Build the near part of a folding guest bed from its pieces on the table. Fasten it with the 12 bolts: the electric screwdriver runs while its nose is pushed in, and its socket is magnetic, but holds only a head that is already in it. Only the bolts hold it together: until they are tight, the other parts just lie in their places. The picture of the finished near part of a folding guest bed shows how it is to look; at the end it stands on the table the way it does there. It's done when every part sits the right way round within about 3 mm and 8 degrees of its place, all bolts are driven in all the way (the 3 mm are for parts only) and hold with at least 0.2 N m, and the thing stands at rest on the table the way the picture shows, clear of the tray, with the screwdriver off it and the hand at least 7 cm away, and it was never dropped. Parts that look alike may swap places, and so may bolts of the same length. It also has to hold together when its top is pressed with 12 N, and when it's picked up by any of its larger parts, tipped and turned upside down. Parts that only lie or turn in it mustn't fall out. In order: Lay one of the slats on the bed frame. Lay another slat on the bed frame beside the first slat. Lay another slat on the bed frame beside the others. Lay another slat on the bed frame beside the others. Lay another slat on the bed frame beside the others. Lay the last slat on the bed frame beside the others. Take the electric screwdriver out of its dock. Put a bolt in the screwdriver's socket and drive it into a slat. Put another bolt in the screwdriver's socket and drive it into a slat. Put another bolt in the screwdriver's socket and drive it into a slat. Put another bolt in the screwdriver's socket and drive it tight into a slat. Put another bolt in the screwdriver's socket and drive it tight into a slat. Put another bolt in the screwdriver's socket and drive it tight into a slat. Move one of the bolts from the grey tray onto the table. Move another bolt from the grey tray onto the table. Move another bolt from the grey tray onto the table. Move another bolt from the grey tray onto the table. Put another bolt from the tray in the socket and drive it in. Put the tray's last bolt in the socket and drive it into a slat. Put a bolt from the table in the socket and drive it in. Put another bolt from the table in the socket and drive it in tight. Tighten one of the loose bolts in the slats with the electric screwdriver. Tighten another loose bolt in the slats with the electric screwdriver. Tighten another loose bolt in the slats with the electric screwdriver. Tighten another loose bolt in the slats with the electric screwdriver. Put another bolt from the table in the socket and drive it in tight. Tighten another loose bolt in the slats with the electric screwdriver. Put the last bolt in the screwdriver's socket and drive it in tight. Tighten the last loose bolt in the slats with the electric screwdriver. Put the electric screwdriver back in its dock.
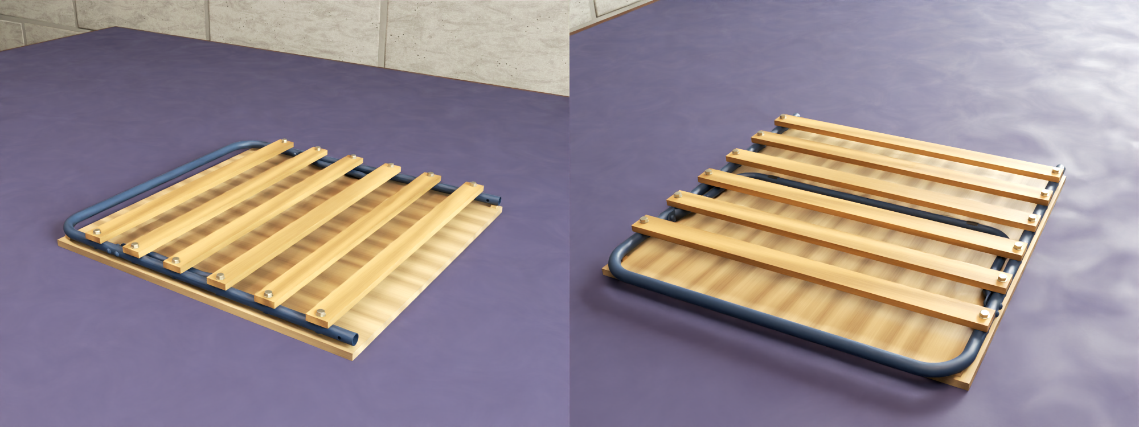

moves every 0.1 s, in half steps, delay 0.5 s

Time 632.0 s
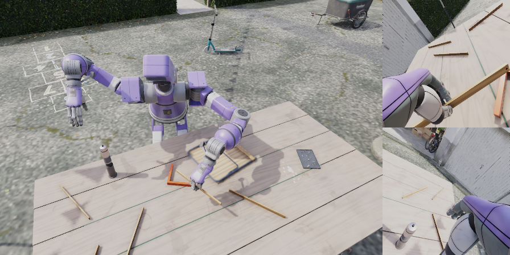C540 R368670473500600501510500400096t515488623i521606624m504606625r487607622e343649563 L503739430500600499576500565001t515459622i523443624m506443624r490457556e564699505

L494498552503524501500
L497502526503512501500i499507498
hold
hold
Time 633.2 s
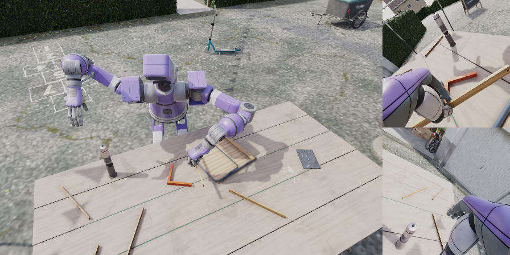C540 R370671473500600501511501401096t515488623i521606624m504606625r487607622e344648563 L502737459501600500596499528001t515458623i523443625m506443624r490457556e573699519

B471526564
B475522556
B482517543
B489510526
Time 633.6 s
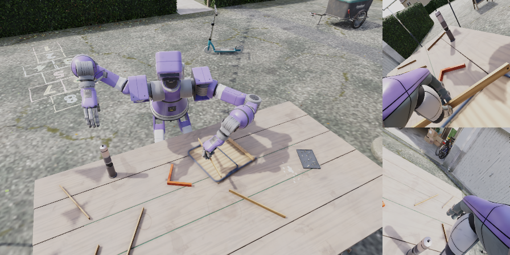C540 R395670471500600501526501403096t515488623i521606624m504606625r487607622e355648556 L528737478501600500590499543001t516459623i523443625m506443625r490457556e588699548

hold
hold
L499500498
Lt501488496
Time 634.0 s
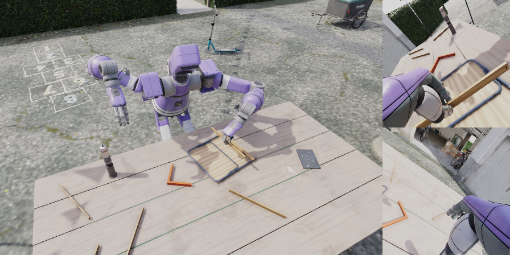C540 R421670475500600500542500409096t515488623i521606624m504606625r487607622e368648551 L551737504500600500582500558000t516458623i523443625m506443625r490457556e599699583

hold
hold
Lt501488495
hold
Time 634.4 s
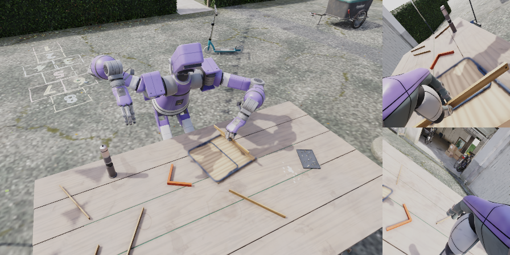C540 R423670475500600501543501410096t515488623i521606624m504606625r487607622e369648551 L553737506500600500581499559000t516458623i523443625m506443625r490457556e599699586

hold
Li499508497
hold
hold
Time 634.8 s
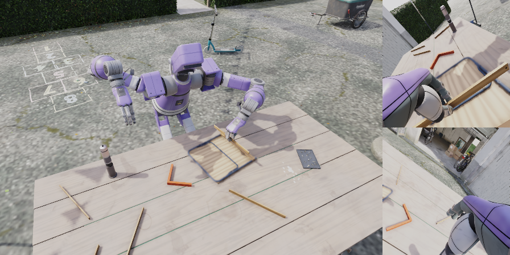C540 R423670475500600501543500410096t515488623i521606624m504606625r487607622e369648551 L553737506500600500581499559000t516458623i523443625m506443625r490457556e599699586

hold
hold
hold
hold
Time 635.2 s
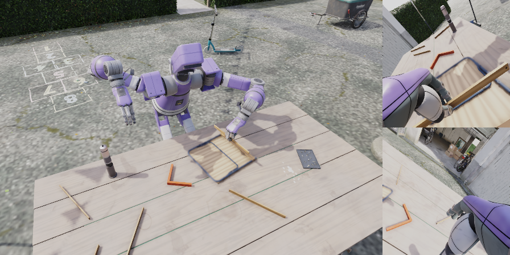C540 R423670475500600500543500410096t515488623i521606624m504606625r487607622e369648551 L553737506500600500581499559000t516458623i523443625m506443625r490457556e600699586

hold
hold
hold
hold
hold
hold
hold
Lm500506497
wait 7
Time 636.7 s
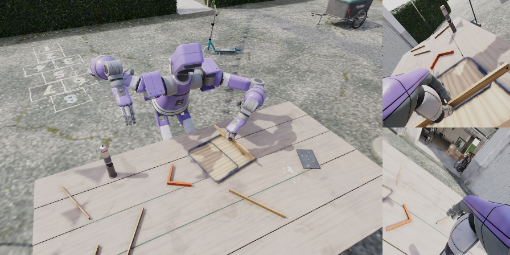C540 R423670475500600501543500410096t515488623i521606624m504606625r487607622e369648551 L553737506500600500581499559000t516459623i523443625m506443625r490457556e600699586

hold
Li499507498
Lt502488495
hold
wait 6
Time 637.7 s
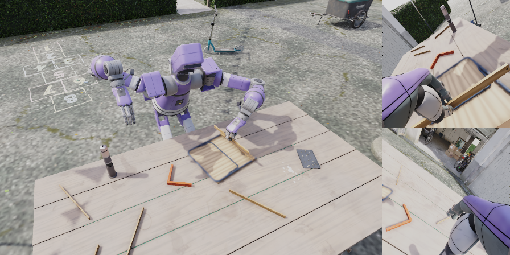C540 R423670475500600501543500410096t515488623i521606624m504606625r487607622e369648551 L553737506500600500581499559000t516459623i524443625m506443625r490457556e600699586

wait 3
L500506500
L502520499497500504500
L504536498496502506500
L504548500494502507500
L504554500493502508500
L504554500494500507500
L502546499496500506500
L500534500
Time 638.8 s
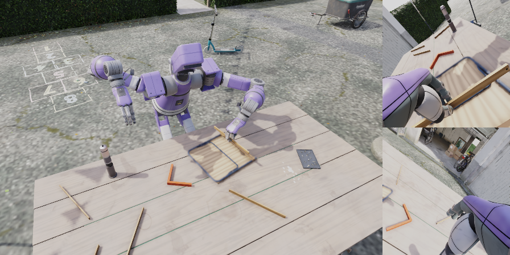C540 R423670475500600501543500410096t515488623i521606624m504606625r487607622e369648551 L553740506499600499581501559000t516459623i524443625m506443625r490457556e599701587

L500522500499500503500
L500510500498500501500
hold
L500500500
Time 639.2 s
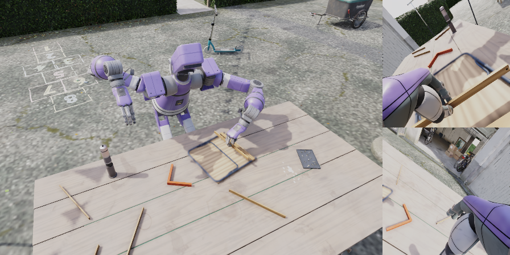C540 R423670475500600500543500410096t515488623i521606624m504606625r487607622e369648551 L554751506493600496581508558000t516459623i524443625m506443625r490457556e599706590

hold
hold
L500502500
L500504500
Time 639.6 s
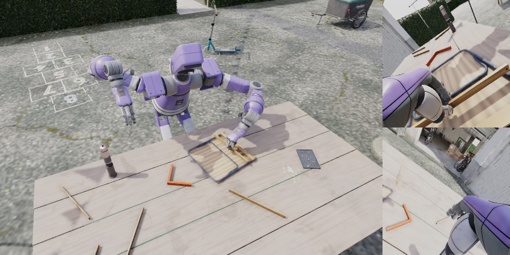C540 R423670475500600500543500410096t515488623i521606624m504606625r487607622e369648551 L554755506492600494581510557000t516459623i524443625m506443625r490457556e598707591

L500506500501502502500
L500508500
L500506500500500500500
L500506500
L500506500i498508497
L500506500
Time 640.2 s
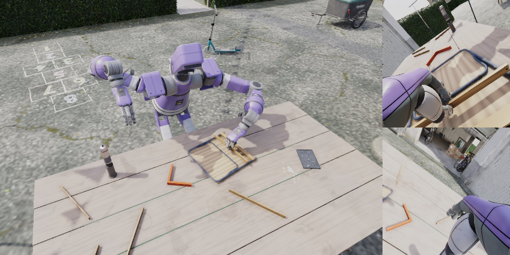C540 R423670475500600501543500410096t515488623i521606624m504606625r487607622e369648551 L554755506492600494581510557000t516459623i524443625m506443625r490457556e598708591

L500506500
L500500500i499507497m500505498
hold
hold
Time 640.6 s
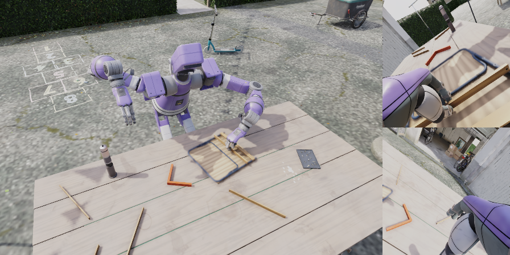C540 R423670475500600501543500410096t515488623i521606624m504606625r487607622e369648551 L554757506492599495581510557000t516459623i524443625m506443625r490457556e598708591

Lm499505498
hold
hold
hold
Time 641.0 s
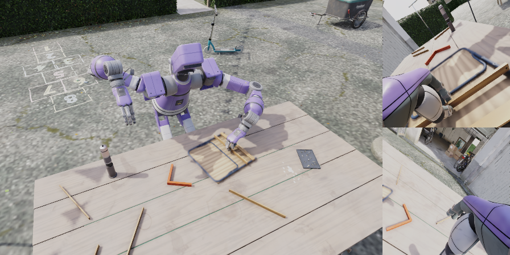C540 R423670475500600500543500410096t515488623i521606624m504606625r487607622e369648551 L554757506492599495581510557000t516459623i523443625m507443625r490457556e598708591

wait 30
Lm500506497
Lt501488495
L500498500
L500496500m499505498
L500494500t501487495
L499496503
Lm500506497
L498502501
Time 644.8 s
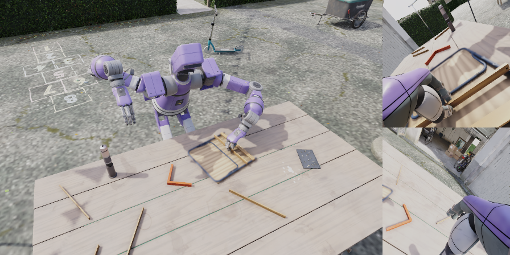C540 R423670475500600501543500410096t515488623i521606624m504606625r487607622e369648551 L554757506492599495581510557000t516459623i523443625m507443624r490457556e598708591

L500504500
L500504500t501488496
Lt500494498i499503499m500503499
Lt500500499i500499500m499500500
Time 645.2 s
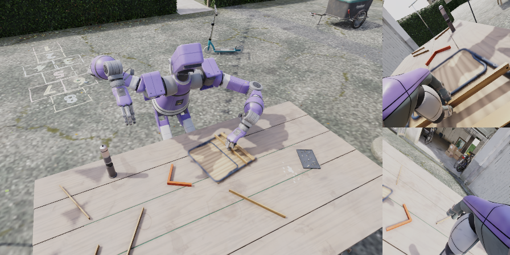C540 R423670475500600501543500410096t515488623i521606624m504606625r487607622e369648551 L554756506492600495581510557000t516459623i523443625m506443625r490457556e598708591

Lt500501500m500499500
Lt500501500i500498500m500498500
Lt500502500i500498500m500497500
Lt500503500i500497500m500496500
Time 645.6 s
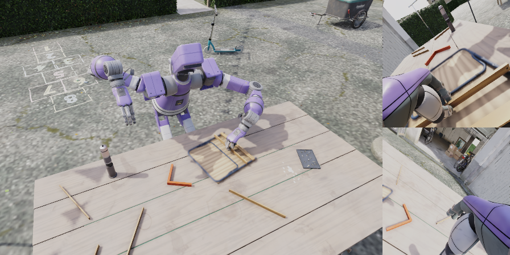C540 R423670475500600501543500410096t515488623i521606624m504606625r487607622e369648551 L554757506492599495581510557001t516459623i523443625m507443625r490457556e598708591

Lt500504500i500497500r500500501
Lt500505501m500498500r500501505
Lt500505501i500498500m500499500
Lt500504501m500499500r500501505
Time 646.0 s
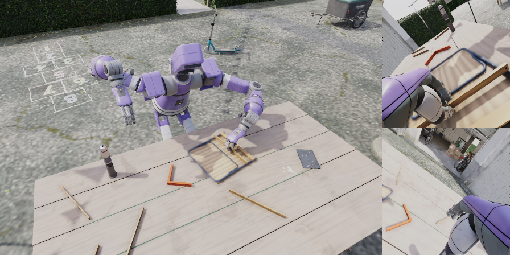C540 R423670475500600501543500410096t515488623i521606624m504606625r487607622e369648551 L554757506492599495581510557005t516461623i523441625m507441625r490457556e598708591

L497498499r500501505
L496492497t500502500r500501505
L497490499r500501503
L504492503r500501502
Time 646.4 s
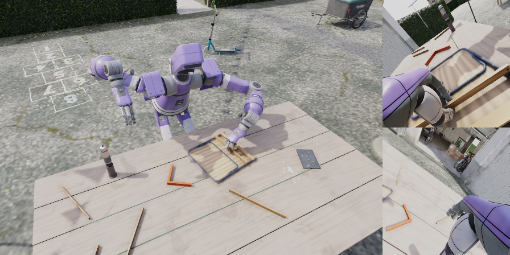C540 R423670475500600501543500410096t515488623i521606624m504606625r487607622e369648551 L554757506492599495581510557013t515466624i523438625m506438625r490458559e598708591

L506496504
L507498506
L507500506
L507500506
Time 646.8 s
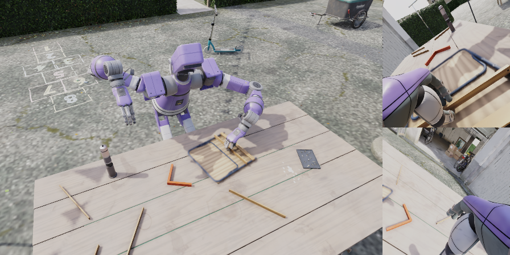C540 R423670475500600501543500410096t515488623i521606624m504606625r487607622e369648551 L553756506492599495581510557017t515469624i523437625m506437625r490459565e598708591

L507500506
L506500504
L506500504
L506498504t500501500i500498500m500498500
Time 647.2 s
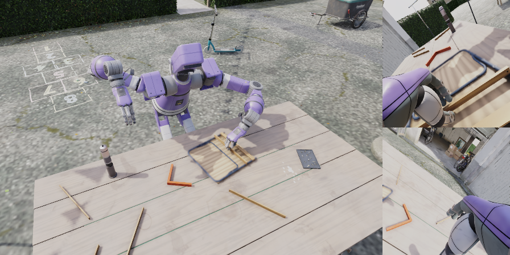C540 R423670475500600501543500410096t515488623i521606624m504606625r487607622e369648551 L554755507492599495581510557018t515470624i523437625m506437625r490460566e599708592

L506488504t500503500i500497500m500497500
L504476503
L501476502
L500486500
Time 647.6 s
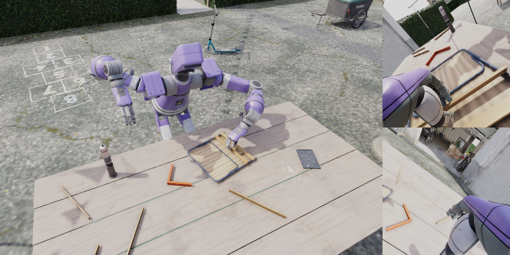C540 R423670475500600501543500410096t515488623i521606624m504606625r487607622e369648551 L556755507492599495581510557018t515470624i523437625m506437625r490460566e599707593

hold
hold
L500502500
hold
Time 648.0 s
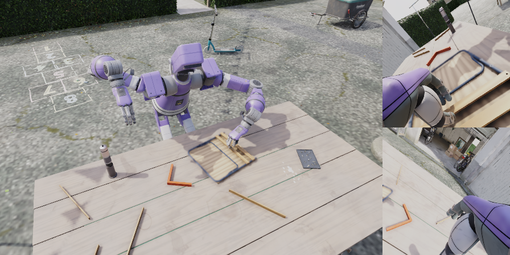C540 R423670475500600501543500410096t515488623i521606624m504606625r487607622e369648551 L557752508492599494581510557023t515472624i523434625m507434625r490460566e599706594

hold
hold
hold
hold
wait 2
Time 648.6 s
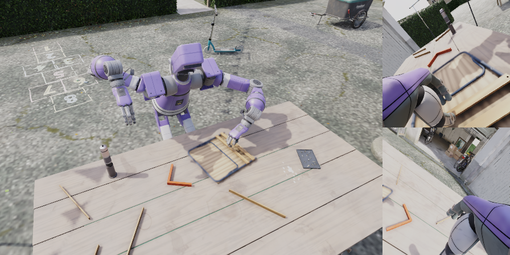C540 R423670475500600501543500410096t515488623i521606624m504606625r487607622e369648551 L557751508492599495581510557024t515473624i523434625m507434625r490460566e599706594

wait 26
L505490502500498500500
L517472507500494500500
L533456513502490499500t500501500i500499500m500499500
L552450520502484499500
L569452525502476499500i500498500m500498500
L584462533501472497500t500501500
L591474537501470497500t500502500
L593484538502468499500
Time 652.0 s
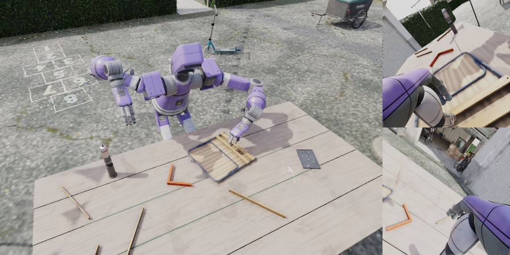C540 R423670475500600501543500410096t515488623i521606624m504606625r487607622e369648551 L560746510492600495579510560024t515473624i523434625m507434625r490460566e600703596

L595490537504466498500i500499500m500499500
L595494537504466498500
L598498538502468499500t500501500i500498500m500498500
L599500537502468499500
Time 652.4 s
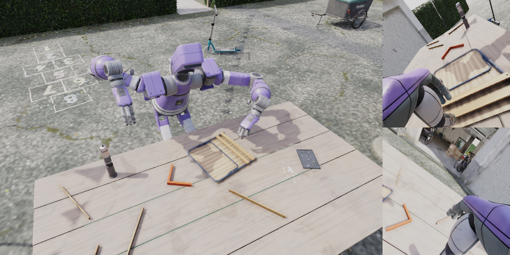C540 R423670475500600501543500410096t515488623i521606624m504606625r487607622e369648551 L577738516494600494566508575027t515474624i524432625m507432625r490460566e601697608

L597502536504466498500t500502500
L597506536504466498500i500499500
L597506536503466496500t500502500i500499500m500499500
L595508537502468499500
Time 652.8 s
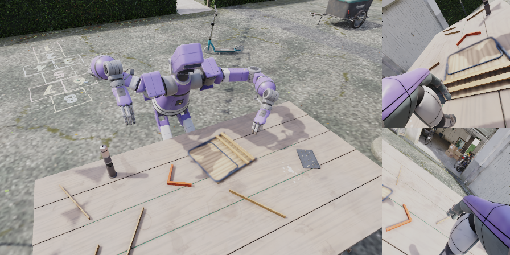C540 R423670475500600501543500410096t515488623i521606624m504606625r487607622e369648551 L598736523496600495546506589029t515475624i524431625m507431625r490460566e599692618

L596508539502468499500t500502500i500498500m500498500
L599510539504466498500
L600510539504466498500m500498500
L595510537502468499500
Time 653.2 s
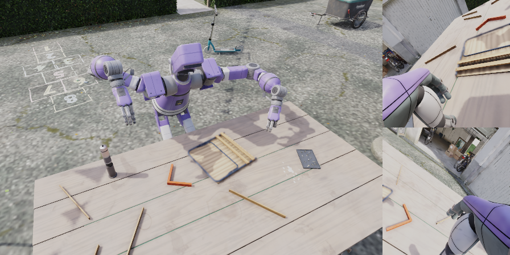C540 R423670475500600500543500410096t515488623i521606624m504606625r487607622e369648551 L619737531498600496523504597033t515477624i524429625m507430625r490460566e598690623

L594510535502468499500t500501500i500499500
L592512536504468498500e508506474
L583510531504472498500
L573506527504476498500
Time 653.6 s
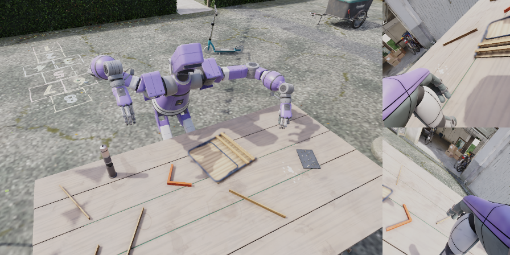C540 R423670475500600500543500410096t515488623i521606624m504606625r487607622e369648551 L640739539499600497499503600036t515479624i524428625m507428625r490460566e598690623

L551506518502482499500
L523502507
hold
hold
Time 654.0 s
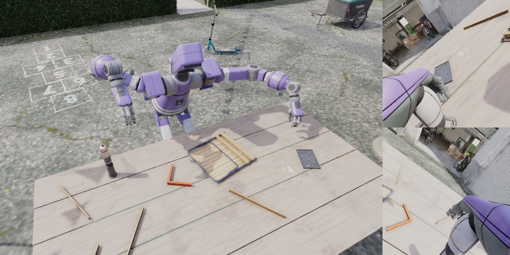C540 R423670475500600500543500410096t515488623i521606624m504606625r487607622e369648551 L659741547499600499477501597038t515479624i524427625m507427625r490460566e599692618

L500500500
hold
B500501495
B500503485
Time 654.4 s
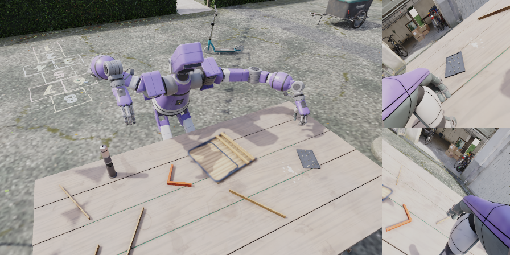C540 R423670475500600500543500410096t515488623i521606624m504606625r487607622e369648551 L666742549499600499469500595038t515479624i524427625m507427625r490460566e600693614

B501505473
B501506463
B502508453
B502510444
B502511436
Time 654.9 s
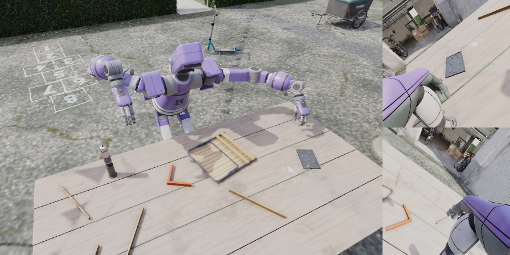C540 R422670476500600501542500409096t515488623i521606624m504606625r487607622e368648553 L665742547499600500470500595038t515479624i524427625m507427625r490460566e601693612

B502512430
B503513425
B503514420
B503514420
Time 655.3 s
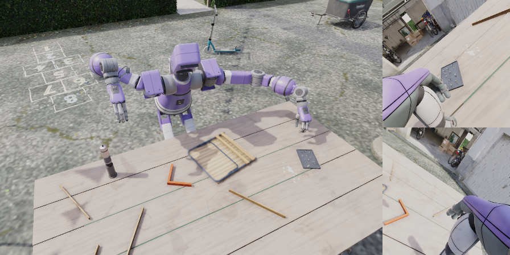C540 R411670483500600500532500405096t515488623i521606624m504606625r487607622e366648568 L661742525499600500481500598038t515479624i524427625m507427625r490460566e605693596

B503514419
B503514418
B503514423
B503513427
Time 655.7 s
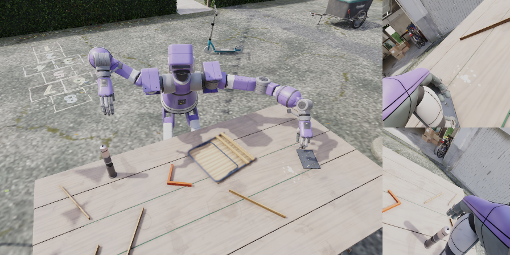C540 R393670499500600500511500401096t515488623i521606624m504606625r487607622e367648592 L646742488499600500503500600038t515479624i524427625m507427625r490460566e606693568

B503512432
B502511437
B502509446
B502508454
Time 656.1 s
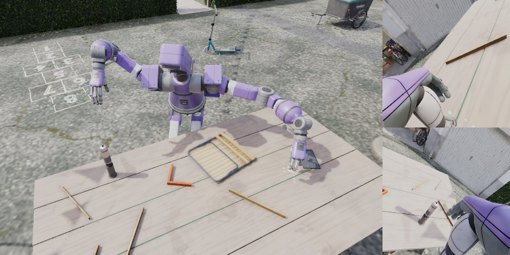C540 R378670522501600500487500401096t515488623i521606624m504606625r487607622e375648618 L621742450499600500526500596038t515479624i524427625m507427625r490460566e601693537

B501506465
B500505475
B500502486
hold
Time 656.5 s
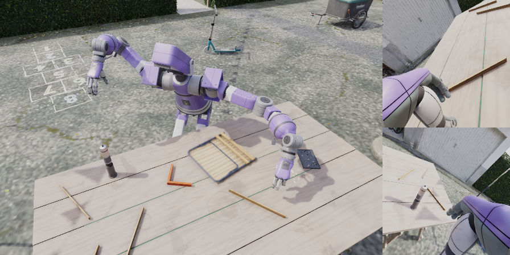C540 R369670542501600500468500405096t515488623i521606624m504606625r487607622e384648636 L594742425499600500544500590038t515479624i524427625m507427625r490460566e592693515

hold
hold
hold
hold
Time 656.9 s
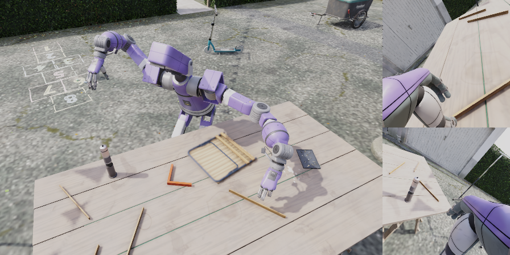C540 R367670553500600500459500409096t515488623i521606624m504606625r487607622e390648644 L579742415499600500553500585038t515479624i524427625m507427625r490460566e587693507

hold
hold
hold
hold
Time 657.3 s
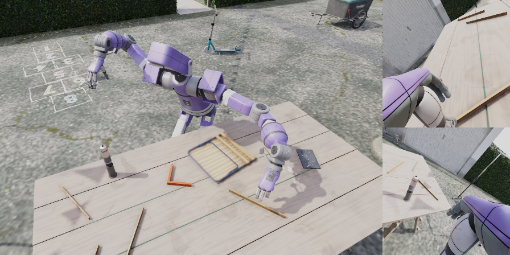C540 R366670553500600500459500409096t515488623i521606624m504606625r487607622e390648644 L578742415499600500553500585038t515479624i524427625m507427625r490460566e587693507

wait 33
L498510501t501499500
L494528501t501494500i500502500m500503500r500500499
L489546501t501489499i500505500m499505499r500500497
L487558502500498500500t501485497i499507499m499507498
L489562501t500490498i499506499m500506499r500500497
L494556501t500491498i499506499m500506499r500500497
L496546502t500498500i500503500m500503500r500500497
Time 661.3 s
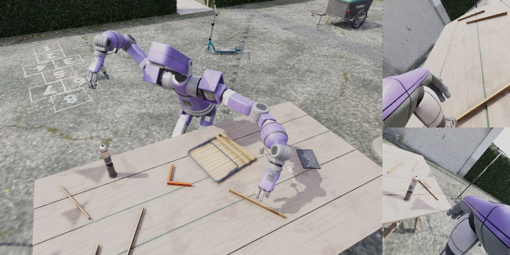C540 R366670553500600500459500409096t515488623i521606624m504606625r487607622e390648644 L578743415499600500553500585037t515479624i524427625m507427625r490460566e587694507

L498534501t501495498i500505499m500504499r500500497
L500522500t501495498i500504499m500504499r500499497
Lt499510503i501498501m500497502r500500506
L500502500r500501506
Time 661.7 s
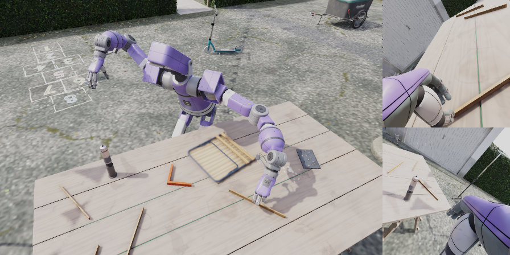C540 R366670553500600500459500409096t515488623i521606624m504606625r487607622e390648644 L576755415499600500552500585015t516465622i523434624m506435624r490460563e586697507

L500500500t499508504m500498502r500500506
Lt500501500m500500501
Lt501492498i500503499m500504499r500499500
Lt501486496i499506499m500507498r500500497
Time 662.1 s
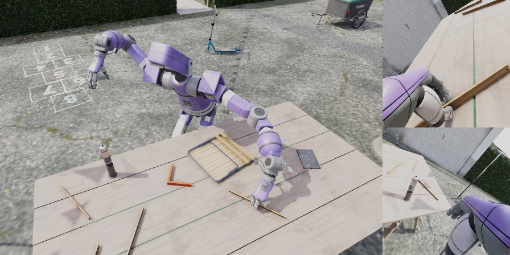C540 R366670553500600500459500409096t515488623i521606624m504606625r487607622e390648644 L575762415499600500552500585005t516459620i523439623m506439623r490459559e585699506

Lt501485496i499507498m500507497r500500497
Lt501491497i499505499r500500497
Lt500494498i500504499m500504498r500500497
hold
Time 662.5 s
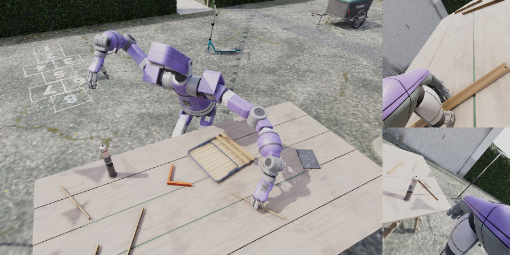C540 R366670553500600500459500409096t515488623i521606624m504606625r487607622e390648644 L575762415499600500552500585018t515469624i524435625m506436625r490460566e585699506

Lm500504499r500500497
Lt500493498i499504499
Lr500499497
hold
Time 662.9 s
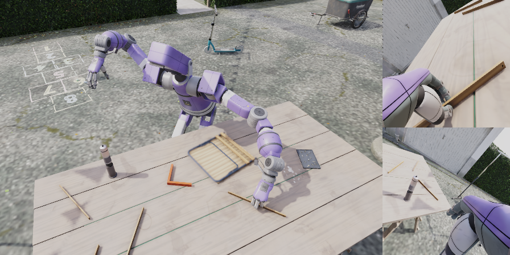C540 R366670553500600500459500409096t515488623i521606624m504606625r487607622e390648644 L575762415499600500552500585002t516458621i523441624m506441623r490459562e585699506

Lt501492497i500505499m500504499r500499498
Lr500499499
Lm499505498r500499499
Lt500491497r500499499
